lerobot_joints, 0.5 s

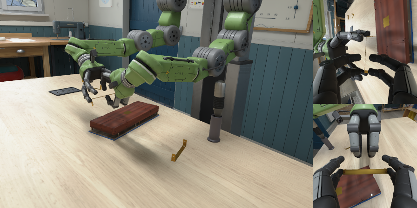R joints 1 5 64 23 97 -115 43, 566 9 162, -3 86 -51, 100 -1 -7, 90, tips 18 -57 148, 18 49 148, -18 64 147, -18 -65 147. L joints 6 10 48 41 106 -127 -36, 566 33 165, -4 -86 -51, -7 51 -86, 16, tips 19 16 130, 18 -16 131, -18 -16 131, -18 16 130. Torso joints 683. Base. Camera 1005 799 423, -62 -72 -32, -77 64 5
{"right_j1.pos": 0.9, "right_j2.pos": 5.4, "right_j3.pos": 64.0, "right_j4.pos": 22.9, "right_j5.pos": 97.4, "right_j6.pos": -115.0, "right_j7.pos": 43.4, "right_grip.pos": 72, "right_thumb_x.pos": 18.4, "right_thumb_y.pos": -56.9, "right_thumb_z.pos": 147.8, "right_index_x.pos": 18.4, "right_index_y.pos": 49.3, "right_index_z.pos": 147.9, "right_middle_x.pos": -18.4, "right_middle_y.pos": 64.3, "right_middle_z.pos": 147.0, "right_ring_x.pos": -18.4, "right_ring_y.pos": -64.7, "right_ring_z.pos": 146.8, "left_j1.pos": 5.8, "left_j2.pos": 9.6, "left_j3.pos": 48.0, "left_j4.pos": 40.9, "left_j5.pos": 105.5, "left_j6.pos": -127.3, "left_j7.pos": -36.3, "left_grip.pos": 12, "left_thumb_x.pos": 18.8, "left_thumb_y.pos": 15.9, "left_thumb_z.pos": 130.1, "left_index_x.pos": 18.4, "left_index_y.pos": -15.7, "left_index_z.pos": 130.8, "left_middle_x.pos": -18.4, "left_middle_y.pos": -15.9, "left_middle_z.pos": 130.8, "left_ring_x.pos": -18.4, "left_ring_y.pos": 15.6, "left_ring_z.pos": 130.2, "t1.pos": 683.0, "forward.pos": 0.0, "left.pos": 0.0, "turn_left.pos": 0.0}

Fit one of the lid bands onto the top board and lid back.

{"right_j1.pos": 0.9, "right_j2.pos": 5.3, "right_j3.pos": 64.1, "right_j4.pos": 23.0, "right_j5.pos": 97.3, "right_j6.pos": -115.0, "right_j7.pos": 43.5, "right_grip.pos": 71, "right_thumb_x.pos": 18.4, "right_thumb_y.pos": -56.7, "right_thumb_z.pos": 147.9, "right_index_x.pos": 18.4, "right_index_y.pos": 49.0, "right_index_z.pos": 147.9, "right_middle_x.pos": -18.4, "right_middle_y.pos": 52.8, "right_middle_z.pos": 148.9, "right_ring_x.pos": -18.4, "right_ring_y.pos": -53.3, "right_ring_z.pos": 148.6, "left_j1.pos": 7.4, "left_j2.pos": 10.0, "left_j3.pos": 49.3, "left_j4.pos": 39.7, "left_j5.pos": 107.7, "left_j6.pos": -130.5, "left_j7.pos": -34.6, "left_grip.pos": 12, "left_thumb_x.pos": 18.8, "left_thumb_y.pos": 15.5, "left_thumb_z.pos": 130.1, "left_index_x.pos": 18.4, "left_index_y.pos": -15.9, "left_index_z.pos": 130.9, "left_middle_x.pos": -18.4, "left_middle_y.pos": -16.2, "left_middle_z.pos": 131.0, "left_ring_x.pos": -18.4, "left_ring_y.pos": 15.4, "left_ring_z.pos": 130.1, "t1.pos": 683.0, "forward.pos": -0.1, "left.pos": -0.1, "turn_left.pos": 0.0}
